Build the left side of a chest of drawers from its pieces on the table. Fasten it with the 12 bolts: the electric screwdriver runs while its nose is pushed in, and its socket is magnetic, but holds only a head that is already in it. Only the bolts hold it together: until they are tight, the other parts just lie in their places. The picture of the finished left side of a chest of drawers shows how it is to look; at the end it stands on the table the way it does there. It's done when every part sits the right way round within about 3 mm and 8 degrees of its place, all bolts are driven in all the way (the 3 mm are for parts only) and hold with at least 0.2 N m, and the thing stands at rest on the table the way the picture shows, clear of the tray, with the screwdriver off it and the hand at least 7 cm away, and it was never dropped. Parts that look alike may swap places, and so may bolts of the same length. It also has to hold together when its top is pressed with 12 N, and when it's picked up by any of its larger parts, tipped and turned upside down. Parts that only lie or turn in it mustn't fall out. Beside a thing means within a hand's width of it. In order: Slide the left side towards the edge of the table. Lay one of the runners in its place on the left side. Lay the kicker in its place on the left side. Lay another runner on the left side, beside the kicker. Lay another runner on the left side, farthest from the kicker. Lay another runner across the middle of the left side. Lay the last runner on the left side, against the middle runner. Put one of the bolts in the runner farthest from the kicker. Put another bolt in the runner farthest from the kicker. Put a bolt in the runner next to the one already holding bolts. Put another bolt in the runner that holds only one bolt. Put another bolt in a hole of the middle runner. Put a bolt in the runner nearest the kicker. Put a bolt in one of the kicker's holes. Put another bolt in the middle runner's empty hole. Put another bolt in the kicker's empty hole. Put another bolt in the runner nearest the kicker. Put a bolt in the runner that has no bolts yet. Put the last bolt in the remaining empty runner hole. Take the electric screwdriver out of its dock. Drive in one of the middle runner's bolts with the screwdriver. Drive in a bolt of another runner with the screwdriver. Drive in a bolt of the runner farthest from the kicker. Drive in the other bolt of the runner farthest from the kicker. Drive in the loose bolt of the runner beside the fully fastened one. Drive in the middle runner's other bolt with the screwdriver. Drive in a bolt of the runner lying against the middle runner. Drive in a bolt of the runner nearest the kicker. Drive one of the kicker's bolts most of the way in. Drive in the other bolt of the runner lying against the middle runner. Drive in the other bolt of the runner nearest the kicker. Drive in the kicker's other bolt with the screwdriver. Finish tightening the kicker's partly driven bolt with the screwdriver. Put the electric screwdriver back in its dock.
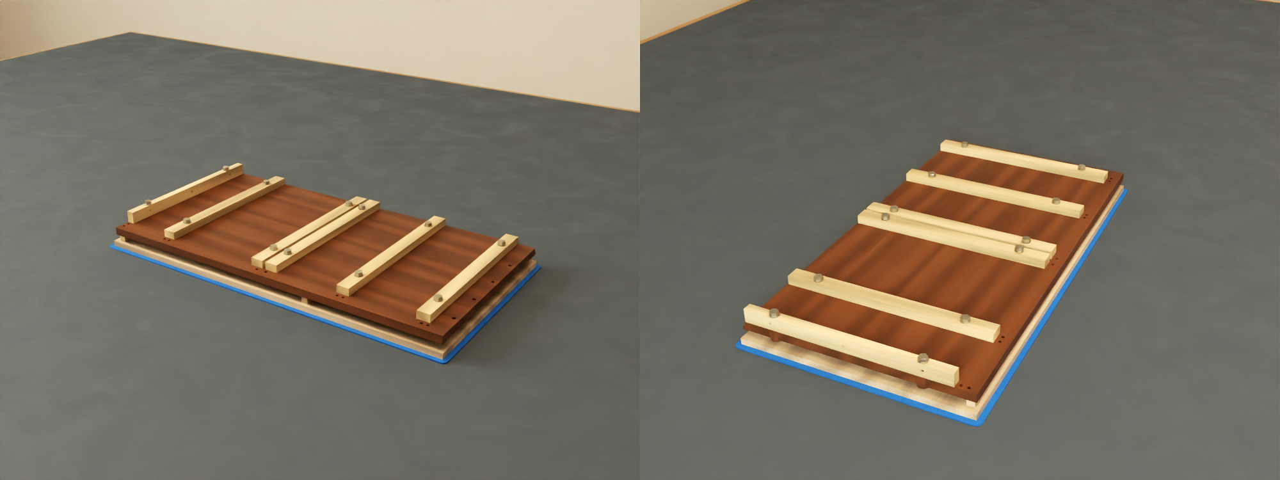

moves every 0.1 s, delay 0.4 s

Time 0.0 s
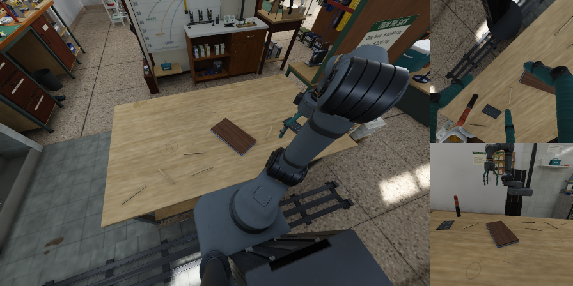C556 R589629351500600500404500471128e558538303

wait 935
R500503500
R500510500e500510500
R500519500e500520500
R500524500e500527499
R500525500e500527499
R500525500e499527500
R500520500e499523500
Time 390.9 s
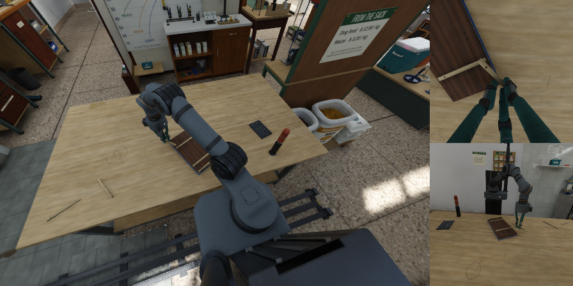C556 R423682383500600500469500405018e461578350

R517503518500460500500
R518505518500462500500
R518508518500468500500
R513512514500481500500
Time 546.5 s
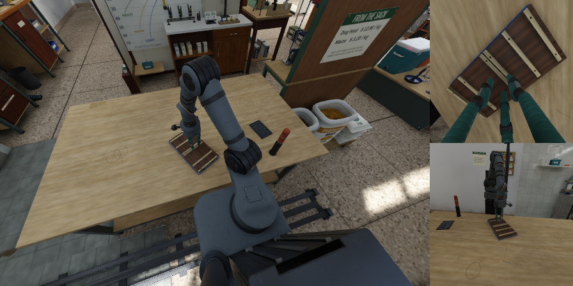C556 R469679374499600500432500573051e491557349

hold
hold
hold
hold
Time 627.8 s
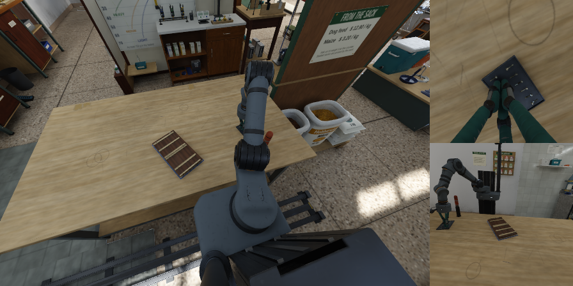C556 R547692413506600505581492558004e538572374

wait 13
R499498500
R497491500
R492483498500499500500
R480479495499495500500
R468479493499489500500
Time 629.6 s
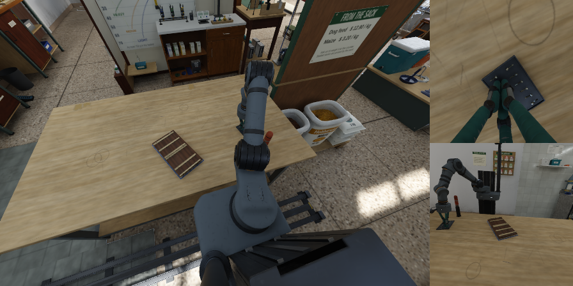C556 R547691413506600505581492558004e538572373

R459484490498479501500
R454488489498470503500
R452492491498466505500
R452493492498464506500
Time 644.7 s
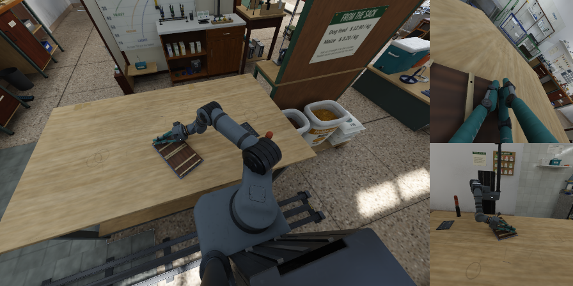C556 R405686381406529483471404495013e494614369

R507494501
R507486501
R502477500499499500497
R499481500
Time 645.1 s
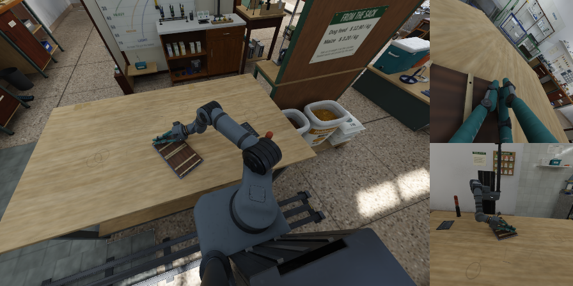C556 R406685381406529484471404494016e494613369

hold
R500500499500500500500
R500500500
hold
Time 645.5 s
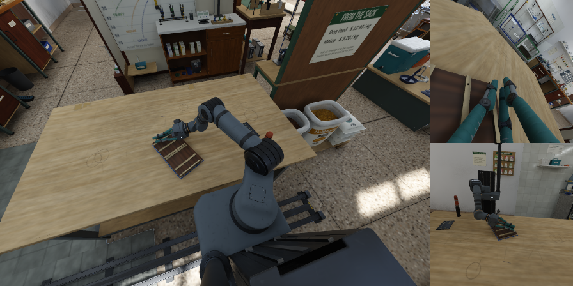C556 R407678381406529483471404495014e496606369

hold
hold
hold
hold
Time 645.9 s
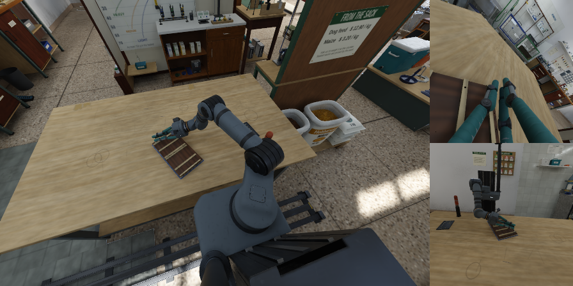C556 R407677381406529483471404495014e496606368

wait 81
R503498501500500500503
R510494502
R521492504499501497500
R532494505495502491495
R540497506491504485500
R546499508488507479500
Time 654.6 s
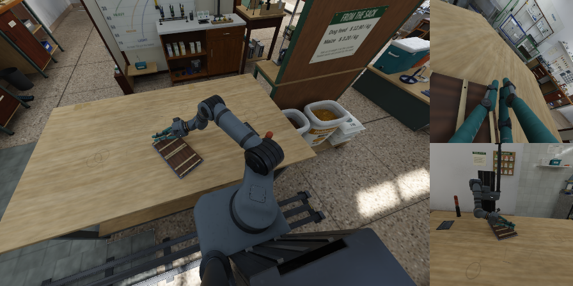C556 R409676381406529483471404495017e498605368

R549500507486509476500
R550501507485512474500
R549503506485515474500
R549504507485517474500
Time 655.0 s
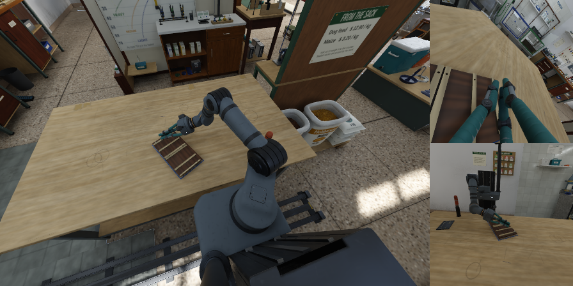C556 R422674383411542485457410505012e506590369

R551503508485520475500
R552503508486522476500
R552503508487524477500
R551505508488526478500
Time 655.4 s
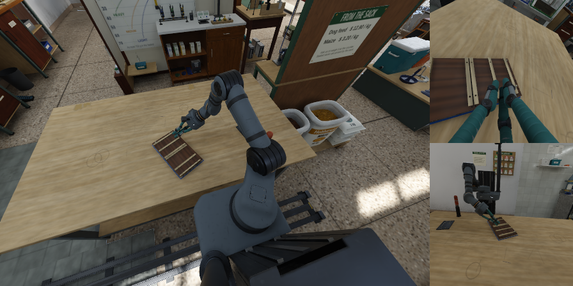C556 R446675387431572489430439538012e512573366

R550505508490528479500
R550504508491530480500
R551503509492532482500
R551503508493533483500
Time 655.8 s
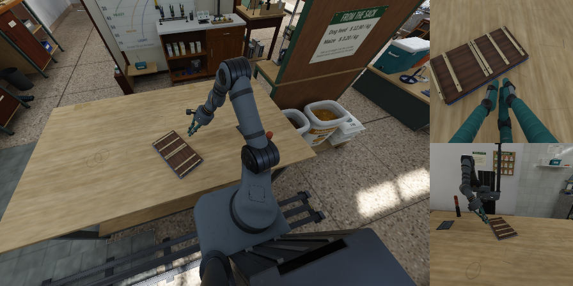C556 R469676390454589494436472572012e515563363

R551503508494534485500
R551503507496535486500
R552503507497536487500
R552502508498537489500
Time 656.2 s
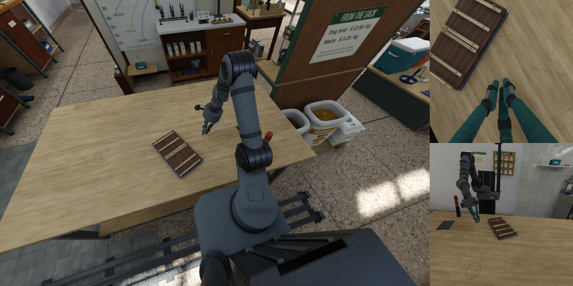C556 R487677393473596498466493594012e517558361

R551503508499538490500
R551504507500539491500
R550504506501539492500
R549502506502537494500
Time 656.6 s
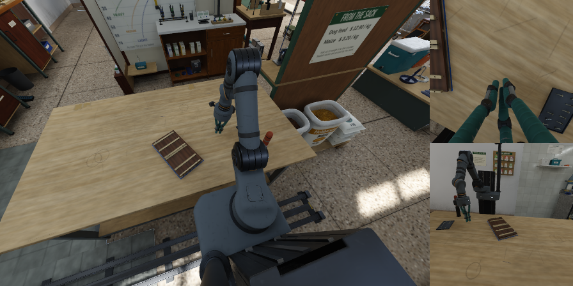C556 R509678396490600501517501599012e522557361

R547502506502534495500
R545504506502528496500
R538506506502520498500
R528507505
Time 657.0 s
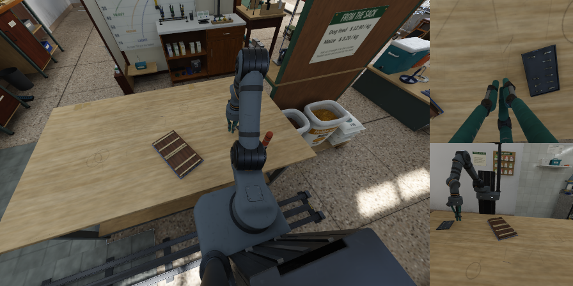C556 R533679399502600503572496569012e529558362

R517507503500503499500
hold
R501501501
hold
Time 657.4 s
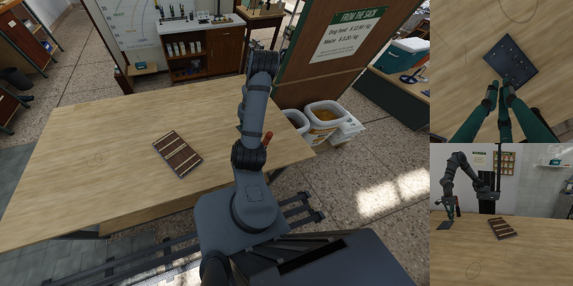C556 R549682401506600504589493545012e538560364

hold
hold
hold
hold
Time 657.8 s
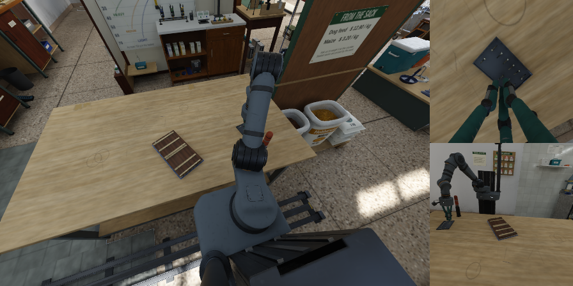C556 R551683401507600503589493544012e539561365

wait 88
R501500500500499500500
R502503501500498500500
R503507503500497500500
R504513505500496500500
R504516505501497500500
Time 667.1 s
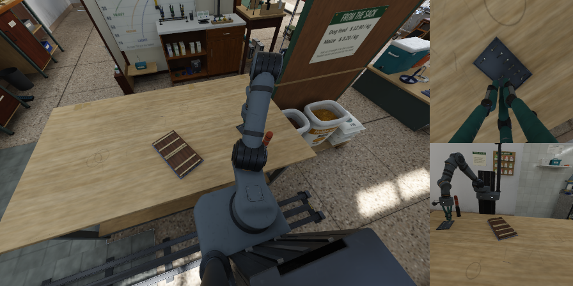C556 R551683401507600504589492545012e539561365

R503515503501498500500
R501511501
R500506501
hold
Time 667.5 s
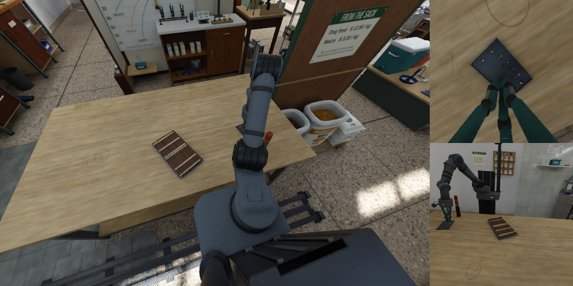C556 R553688403507600504587492549012e540565368

hold
hold
hold
hold
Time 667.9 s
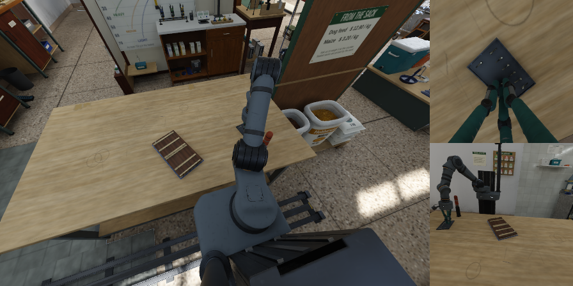C556 R553691403507600505586492550012e541567369

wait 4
R500501500
R499503500
R499504500
R500504501
R500504501
R500504500
R500500500
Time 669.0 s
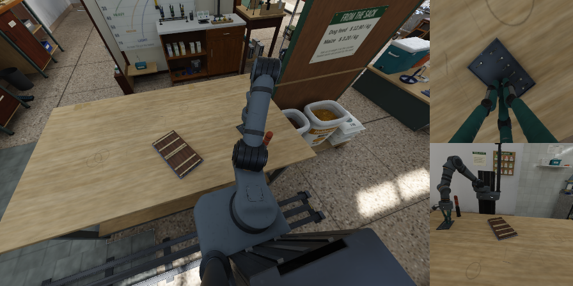C556 R552692403506600505586492550012e541568370

hold
hold
hold
hold
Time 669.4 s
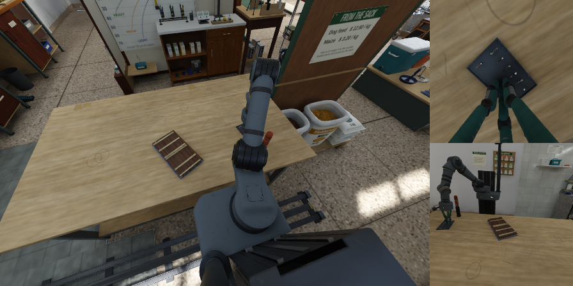C556 R553692404507600505586492550012e541568371

hold
hold
hold
hold
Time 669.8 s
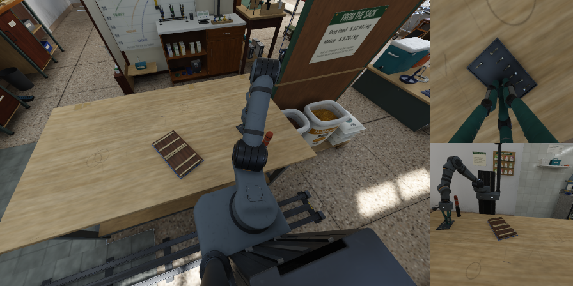C556 R553692404507600505586492550012e541568370

hold
R500500500500500500488
hold
hold
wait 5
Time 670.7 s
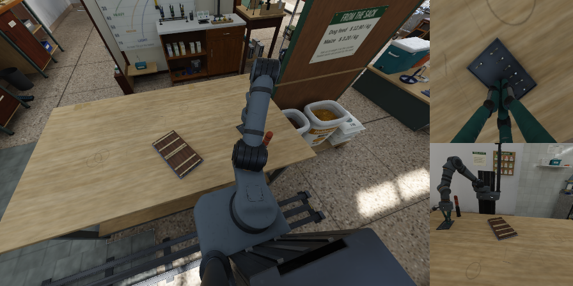C556 R553692404507600505586492550005e541568370

hold
hold
hold
hold
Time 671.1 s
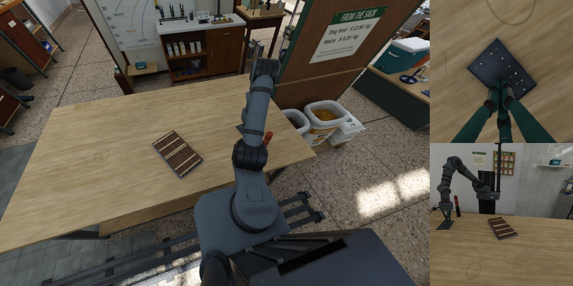C556 R553692404507600505586492550005e541568370

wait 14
R499495500
R497488499
R488482497499497500500
R476479495499493500500
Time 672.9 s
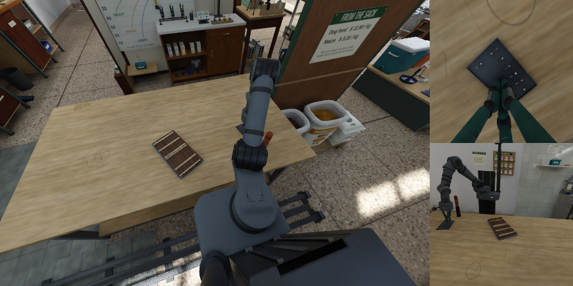C556 R553692404507600505586492550004e541568370

R465481493499485501500
R458485490498474502500
R456489489497466503500
R455492489497463504500
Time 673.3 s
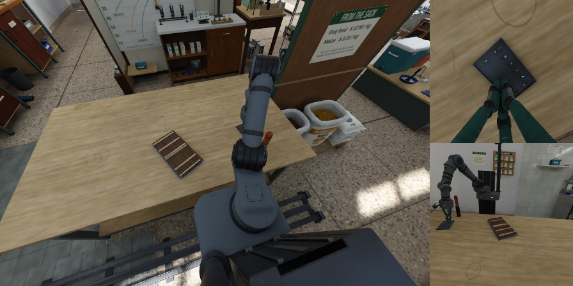C556 R547685403506600505584492554004e536563366

R453494490498462506500
R452495489499461508500
R452496490500461510500
R452497489501462512500
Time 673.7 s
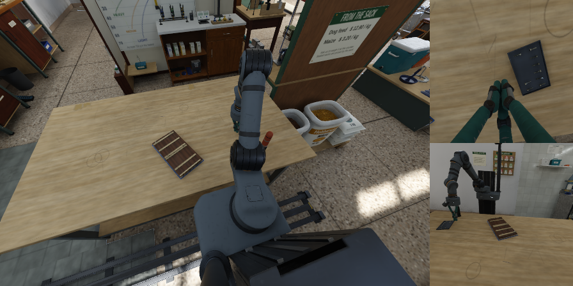C556 R529680398502600503552496586004e527558362

R451497489503463513500
R449496489504464515500
R449496490505465516500
R451497490506466518500
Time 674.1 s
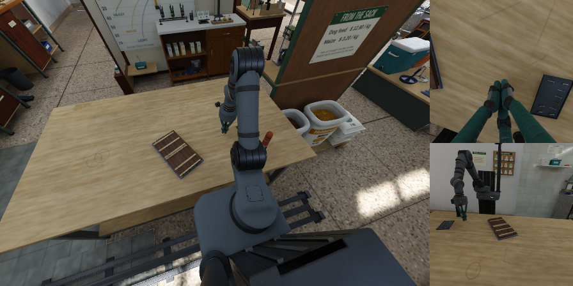C556 R508678393488599500497499600004e521556360

R451498491508468519500
R450497491510470521500
R450498490511472522500e502517508
R451499491512474524500
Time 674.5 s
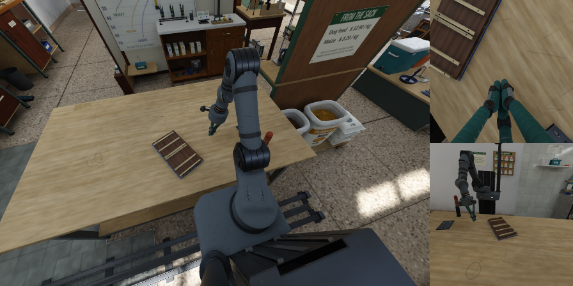C556 R484677388466594495444484581004e518557360

R452499491513475526500
R453498491515478527500
R453498490516481527500
R453497491516484528500
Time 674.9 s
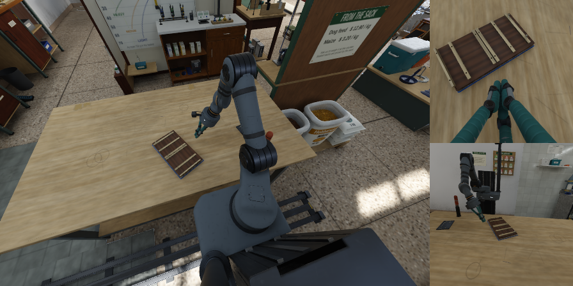C556 R465676384445583491427457553004e517564364

R452499491515487528500
R452501492514489527500
R456505493512492523500
R461509493509496518500
